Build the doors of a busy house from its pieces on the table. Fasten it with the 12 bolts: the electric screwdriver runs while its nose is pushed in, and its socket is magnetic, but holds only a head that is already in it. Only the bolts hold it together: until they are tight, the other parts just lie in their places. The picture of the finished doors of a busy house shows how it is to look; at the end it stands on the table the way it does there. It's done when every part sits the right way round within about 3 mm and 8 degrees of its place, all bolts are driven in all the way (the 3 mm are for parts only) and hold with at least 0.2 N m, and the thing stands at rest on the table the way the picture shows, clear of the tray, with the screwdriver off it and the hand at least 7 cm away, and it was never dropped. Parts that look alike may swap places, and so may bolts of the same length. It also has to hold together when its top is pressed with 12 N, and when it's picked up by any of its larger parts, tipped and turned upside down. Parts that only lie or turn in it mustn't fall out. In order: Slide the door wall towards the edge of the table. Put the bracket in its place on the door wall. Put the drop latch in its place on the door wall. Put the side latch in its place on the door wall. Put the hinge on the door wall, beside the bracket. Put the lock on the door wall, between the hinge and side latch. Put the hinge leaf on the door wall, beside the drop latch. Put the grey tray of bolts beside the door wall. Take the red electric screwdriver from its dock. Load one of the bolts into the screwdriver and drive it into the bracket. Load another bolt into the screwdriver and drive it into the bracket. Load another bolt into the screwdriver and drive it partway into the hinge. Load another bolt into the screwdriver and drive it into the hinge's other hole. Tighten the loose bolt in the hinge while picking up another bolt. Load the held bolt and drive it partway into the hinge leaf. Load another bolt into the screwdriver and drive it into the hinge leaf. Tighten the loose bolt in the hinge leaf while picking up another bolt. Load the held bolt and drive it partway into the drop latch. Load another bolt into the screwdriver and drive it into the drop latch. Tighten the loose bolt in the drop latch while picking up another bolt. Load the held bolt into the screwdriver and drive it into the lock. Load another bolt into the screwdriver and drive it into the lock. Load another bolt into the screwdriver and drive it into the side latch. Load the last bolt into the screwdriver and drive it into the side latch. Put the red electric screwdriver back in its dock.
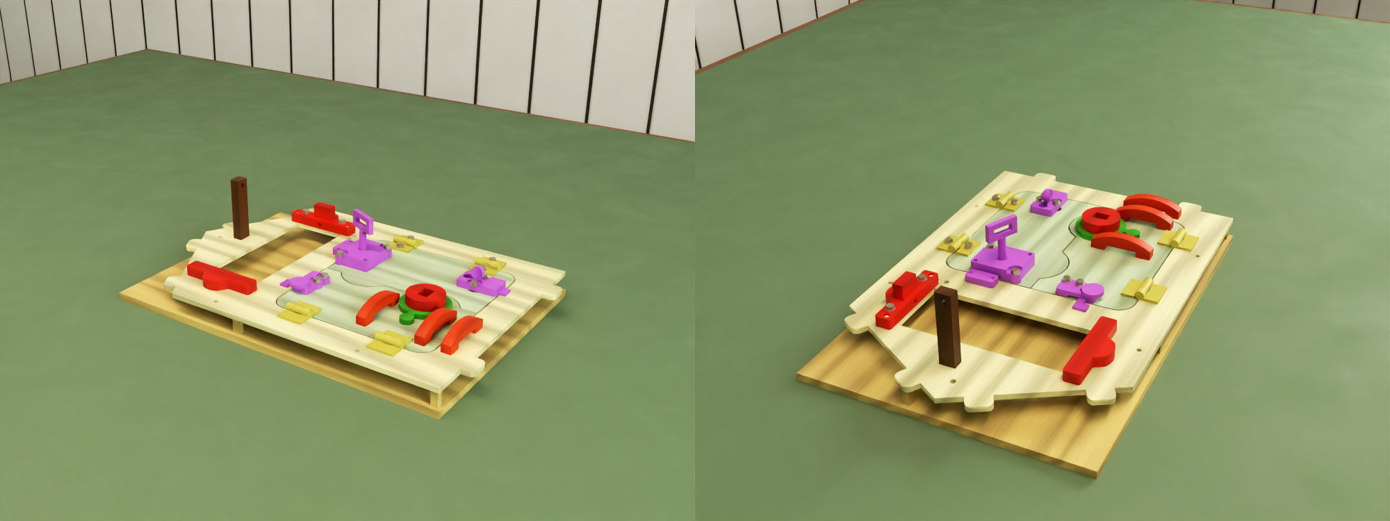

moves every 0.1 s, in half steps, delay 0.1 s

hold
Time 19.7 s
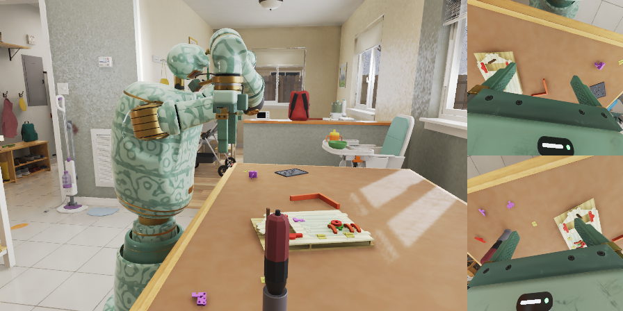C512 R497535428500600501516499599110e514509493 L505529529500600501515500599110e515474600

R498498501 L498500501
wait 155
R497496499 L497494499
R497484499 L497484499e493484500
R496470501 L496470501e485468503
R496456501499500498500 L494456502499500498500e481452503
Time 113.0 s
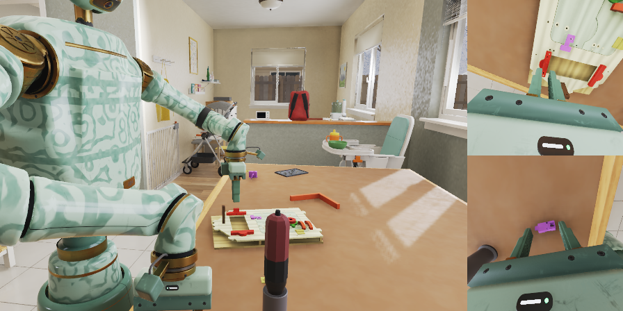C512 R479602349500598479400499496053e425523318 L503588483501600499512499401014e474528550

hold
hold
R500498500500500500479
R500500500
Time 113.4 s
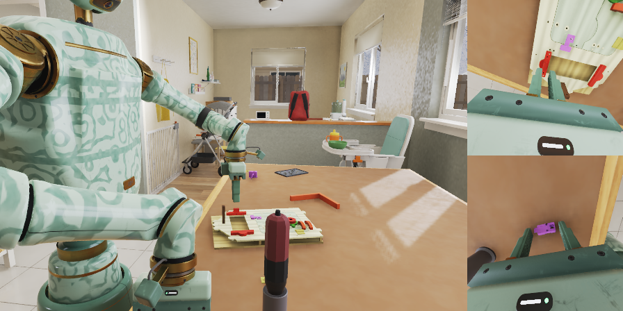C512 R479603348500598479400499496053e424523318 L503588483501600499512499401014e474528550

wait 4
R498500501500500500490
hold
hold
R498494501
R498488501
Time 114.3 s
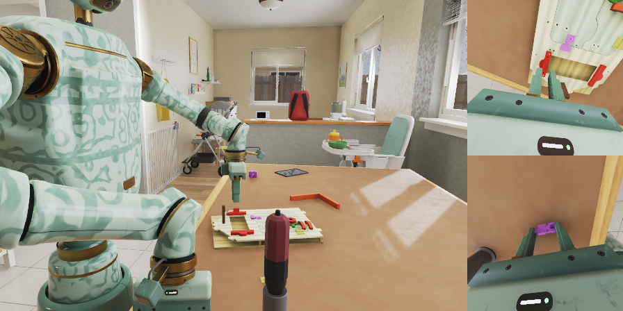C512 R479603348500598479400499496040e424523318 L503588483501600499512499401014e474528550

R502472499
R502454499
R500452500
R498460501
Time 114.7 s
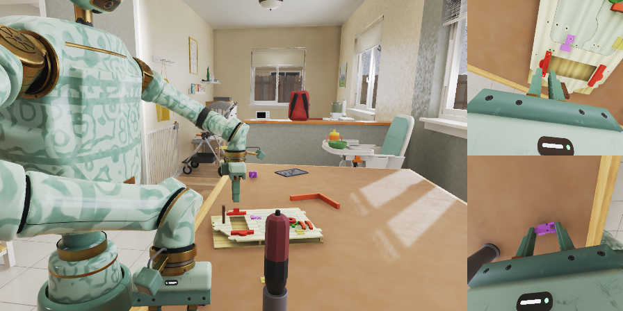C512 R479598348500598479400499496040e424521317 L503588483501600499512499401014e474528550

R498476501
hold
hold
hold
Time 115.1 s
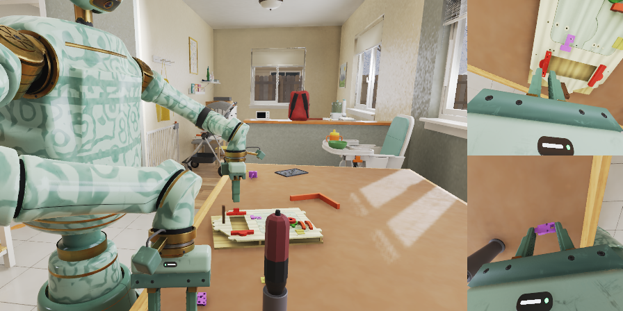C512 R479592349500598479400499496040e424518316 L503588483501600499512499401014e474528550

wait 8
R501490504 L501492494500498500500
R504478509 L504482488500496500500
R509460528503502498500 L506470477495484503500
R515446550511504495500 L508464466487468506500
